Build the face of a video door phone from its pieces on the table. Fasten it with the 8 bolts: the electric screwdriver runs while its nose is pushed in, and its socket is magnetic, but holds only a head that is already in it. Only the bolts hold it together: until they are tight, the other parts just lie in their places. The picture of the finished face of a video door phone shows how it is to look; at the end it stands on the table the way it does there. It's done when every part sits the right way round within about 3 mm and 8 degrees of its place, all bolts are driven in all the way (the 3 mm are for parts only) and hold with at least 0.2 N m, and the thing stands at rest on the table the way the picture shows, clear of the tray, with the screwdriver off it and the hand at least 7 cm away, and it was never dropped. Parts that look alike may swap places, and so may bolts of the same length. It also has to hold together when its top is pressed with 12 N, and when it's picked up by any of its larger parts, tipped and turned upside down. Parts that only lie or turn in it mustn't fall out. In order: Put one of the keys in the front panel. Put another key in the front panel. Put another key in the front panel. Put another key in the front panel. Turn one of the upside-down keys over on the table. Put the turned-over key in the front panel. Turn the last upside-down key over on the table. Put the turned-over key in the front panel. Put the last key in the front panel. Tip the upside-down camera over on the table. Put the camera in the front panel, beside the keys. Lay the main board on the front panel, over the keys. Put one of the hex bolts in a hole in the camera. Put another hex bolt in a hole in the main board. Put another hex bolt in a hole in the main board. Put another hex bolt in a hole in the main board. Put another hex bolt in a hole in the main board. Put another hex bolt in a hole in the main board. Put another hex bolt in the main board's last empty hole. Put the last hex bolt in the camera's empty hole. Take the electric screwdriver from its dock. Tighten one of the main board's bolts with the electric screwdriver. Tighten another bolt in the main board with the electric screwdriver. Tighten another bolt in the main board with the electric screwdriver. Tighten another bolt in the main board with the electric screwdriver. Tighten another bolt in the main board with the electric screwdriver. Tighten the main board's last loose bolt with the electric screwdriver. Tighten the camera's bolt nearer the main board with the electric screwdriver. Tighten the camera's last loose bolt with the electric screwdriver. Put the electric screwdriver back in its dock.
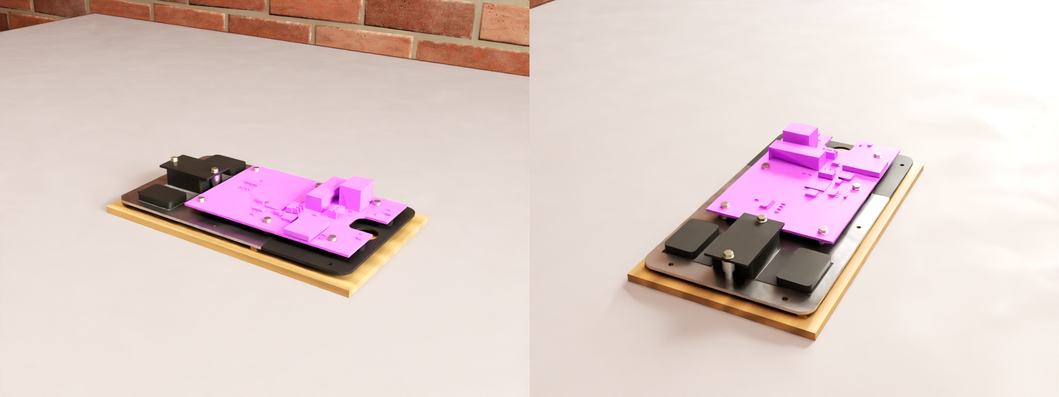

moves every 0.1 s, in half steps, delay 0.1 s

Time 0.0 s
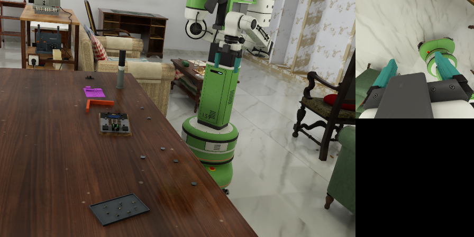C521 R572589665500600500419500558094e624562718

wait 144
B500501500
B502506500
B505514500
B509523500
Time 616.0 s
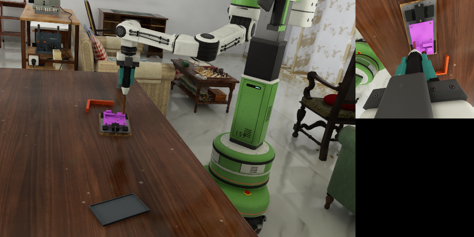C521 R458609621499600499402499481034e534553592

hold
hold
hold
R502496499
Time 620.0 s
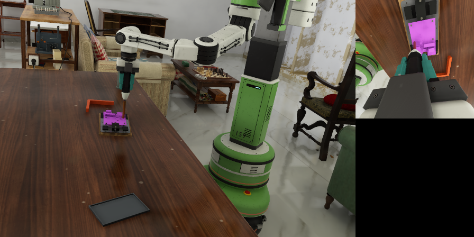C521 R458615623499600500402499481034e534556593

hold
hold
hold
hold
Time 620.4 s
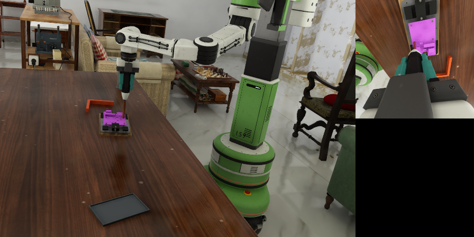C521 R458615623499600499402499481034e534556593

hold
R502508499
hold
hold
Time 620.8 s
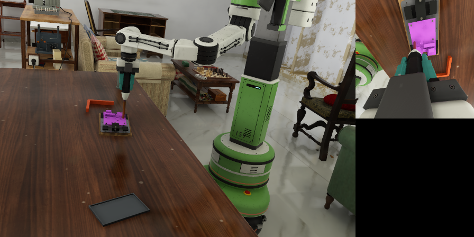C521 R458616623499600499402499481034e534556593

R500508500
hold
hold
R502508499
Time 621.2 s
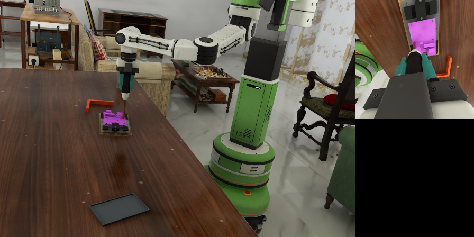C521 R458616623499600499402499481034e534556593

hold
hold
hold
hold
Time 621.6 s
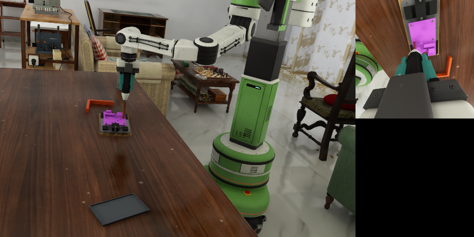C521 R458616623499600499402499481034e535556593

hold
hold
hold
hold
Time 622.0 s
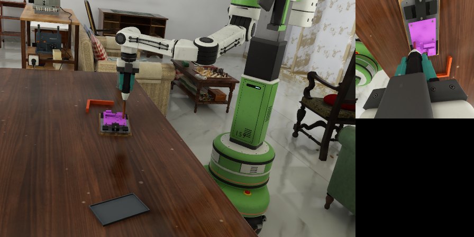C521 R458616623499600499402499481034e535556593

hold
hold
hold
hold
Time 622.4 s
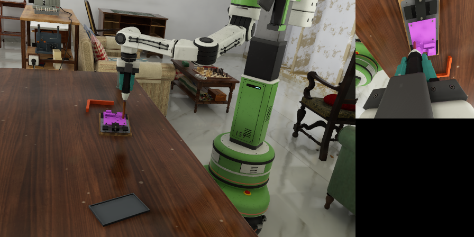C521 R458616623499600499402499481034e535556593

hold
hold
hold
hold
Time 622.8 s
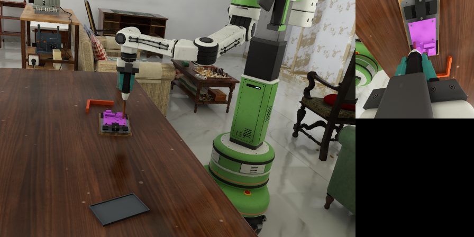C521 R458616623499600499402499481034e535556593

hold
hold
hold
hold
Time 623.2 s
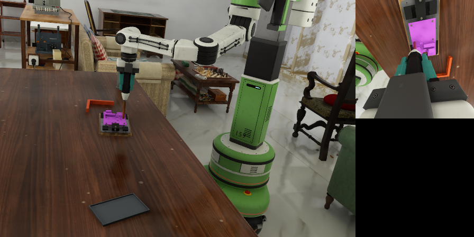C521 R458616623499600499402499481034e535556593

hold
hold
R500504496500500500500
R501502493504500500500
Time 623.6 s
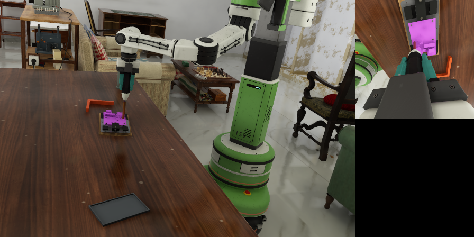C521 R458616623499600499402499481034e535556593

R503502486510500502500
R503502477517500504500
R506504467524500505500
R506508463528500506500
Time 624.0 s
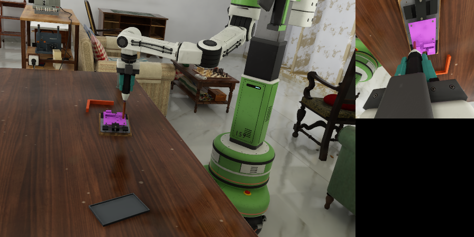C521 R458615620498600508402499481034e538559591

R506508463528500506500e535526490
R507508465528500506500
R506502474521500504500
R504498483512498504500
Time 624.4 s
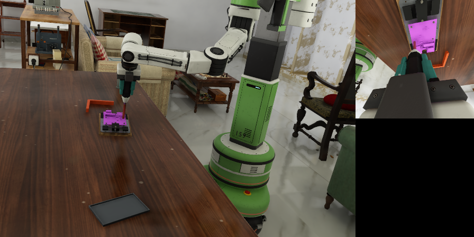C521 R460617612493595531402500481034e545564590

R501484497501500502500
R498474505493500499500
R499468507481500497500
R502470499472500494500
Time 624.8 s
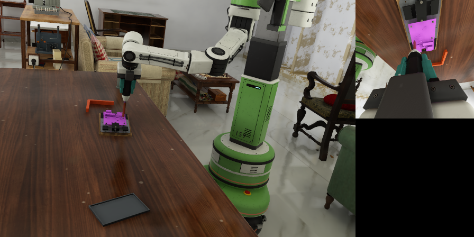C521 R460614612493595530402499480034e546564589

R503476486467500494500
R505486474466500492500
R504494468472500494500e488460498
R505498470479500496500
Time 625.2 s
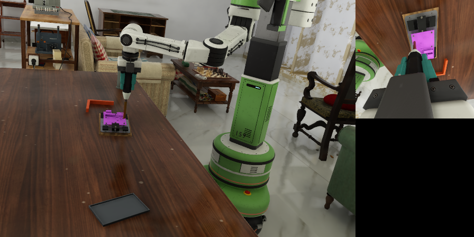C521 R461610608498600507402499481034e543556588

R505498481488500498500
hold
hold
hold
R500498500
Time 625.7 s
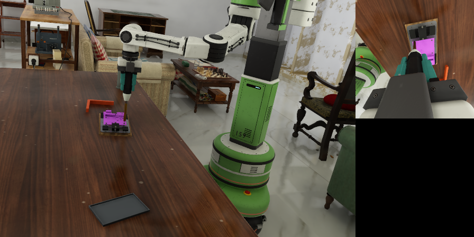C521 R461610604499600500402499481034e542552588

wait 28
R499498503
R500500504
R500502504
R500504506
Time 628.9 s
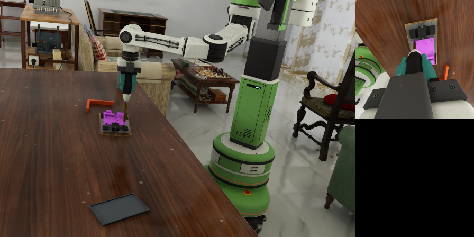C521 R461611605499600500402499481034e542552588

R499504507
R499506509
R499506507
R499504507
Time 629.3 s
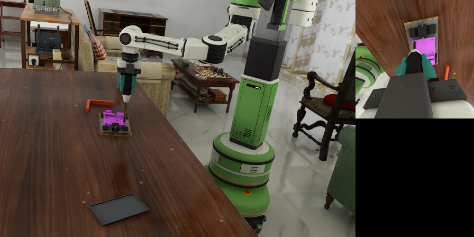C521 R461613606499600500402499481034e542553588

R500502504
R501502502
R502502499
R502504499
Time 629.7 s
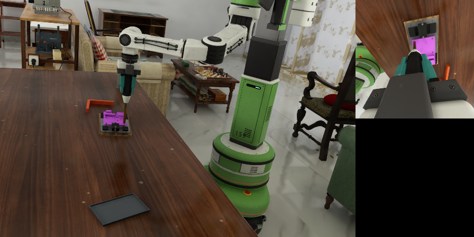C521 R461614607499600500402499481034e541554589

R500506500
R500506500
R500506500
R500506500
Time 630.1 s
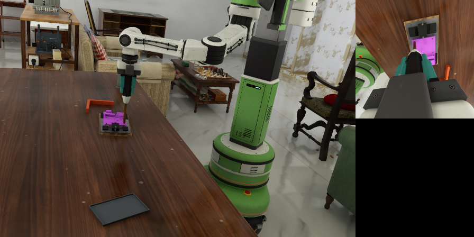C521 R461614607499600500402499481034e541554589

R500508500
hold
R500506500
R500508500
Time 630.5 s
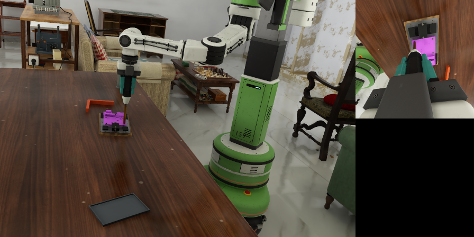C521 R461615607499600500402499481034e541555589

R500508500
hold
R500508500
hold
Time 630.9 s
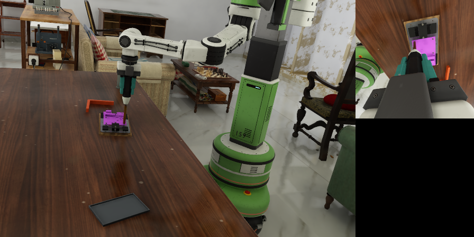C521 R461615607499600500402499481034e541555589

hold
hold
R500508500
hold
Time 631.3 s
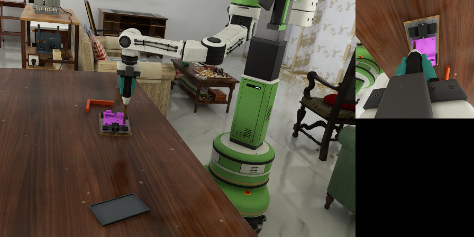C521 R461615607500600500402499481034e541555589

hold
hold
hold
R500508500
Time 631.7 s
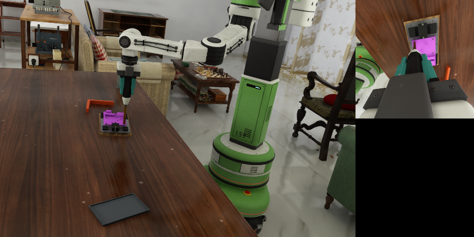C521 R461615607500600500402500481034e541555589

hold
hold
hold
R500508500
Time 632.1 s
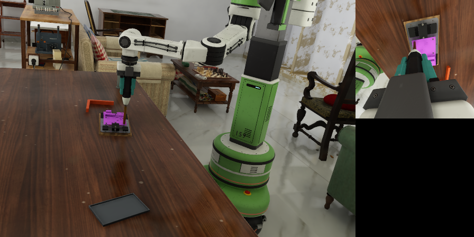C521 R461616607500600500402500481034e541555589

hold
R500508500
hold
R501508502
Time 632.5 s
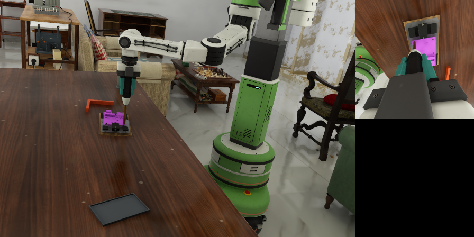C521 R461616607500600500402500481034e541555589

hold
R500508500
R500508500
hold
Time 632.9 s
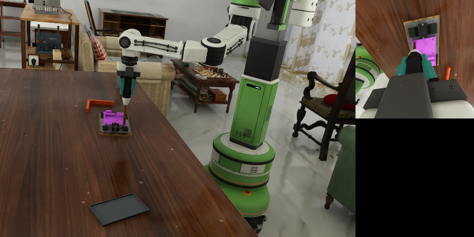C521 R461616607500600500402500481034e541555589

hold
hold
hold
hold
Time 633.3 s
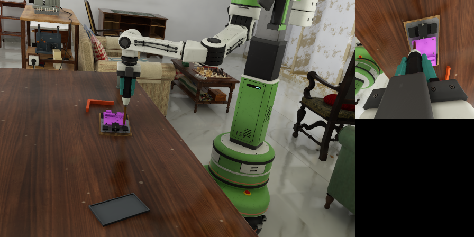C521 R461616607500600500402500480034e541555589

hold
hold
hold
hold
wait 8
